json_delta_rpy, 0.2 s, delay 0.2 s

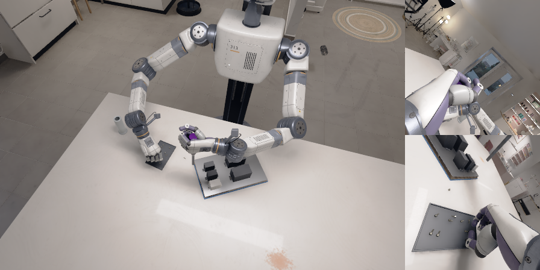R 595 -286 788, 11 -3 -99, 51 86 3, 3, tips 17 34 106, 18 60 108, 7 43 74, -10 40 66, -21 39 60. L 588 -135 1094, -48 -87 9, -87 47 -11, 0, tips 43 -65 100, 20 -39 76, 5 -39 75, -10 -37 73, -26 -39 72. Base. Camera 1045 81 1784, -54 -16 -83, -30 95 2

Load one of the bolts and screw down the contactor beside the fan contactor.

{"left": {"index": {"index_x": 1.7, "index_y": 0.0, "index_z": 0.0}}}
